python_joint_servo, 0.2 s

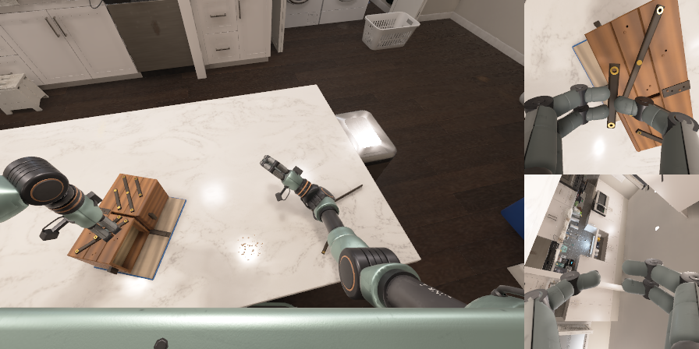R joints 21 -5 38 120 -72 -162, 587 0 187, 49 82 31, -57 3 82, 22, tips 0 -20 130, 12 19 131, -12 19 131. L joints -23 80 123 69 -76 -93, 345 409 200, 0 0 -100, 60 80 0, 4, tips 0 11 129, 12 -10 130, -12 -10 130. Torso joints 796. Base. Head 0 56. Camera 124 2 785, 56 0 -83, 0 -100 0
right.servo_j([0.374, -0.079, 0.669, 2.095, -1.254, -2.825])
right.gripper.move(0.022)
right.move_thumb(0.000, -0.020, 0.130)
right.move_index(0.012, 0.019, 0.131)
right.move_middle(-0.012, 0.019, 0.131)
left.servo_j([-0.405, 1.398, 2.151, 1.200, -1.325, -1.619])
left.gripper.move(0.004)
left.move_thumb(0.000, 0.011, 0.129)
left.move_index(0.012, -0.010, 0.130)
left.move_middle(-0.012, -0.010, 0.130)
torso.move(0.796)
base.move(0.000, 0.000, 0.000)
head.move(0.001, 0.977)

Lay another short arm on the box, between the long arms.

right.servo_j([0.369, -0.079, 0.678, 2.092, -1.251, -2.821])
left.servo_j([-0.362, 1.449, 2.009, 1.312, -1.304, -1.860])
left.gripper.move(0.001)
left.move_thumb(0.000, 0.009, 0.129)
left.move_index(0.012, -0.009, 0.130)
left.move_middle(-0.012, -0.009, 0.130)
head.move(0.001, 0.979)
